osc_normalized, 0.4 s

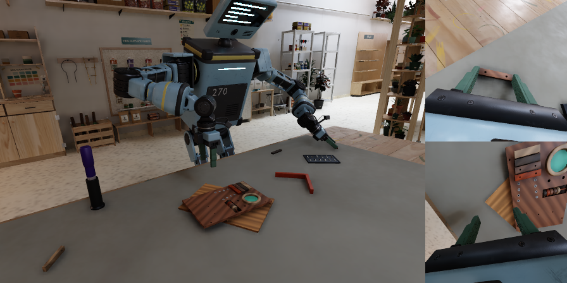R 431 -339 122, 0 1 -100, 100 -6 0, 70. L 452 481 16, 59 49 -64, 64 -77 0, 69. Base. Camera 1145 -774 472, -80 51 -31, 55 84 -3

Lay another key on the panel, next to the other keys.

[0.000, 0.000, 0.000, 0.000, 0.000, 0.000, -0.28, 0.003, 0.001, 0.043, -0.068, 0.088, 0.084, -0.07, 0.000, 0.000, 0.000]
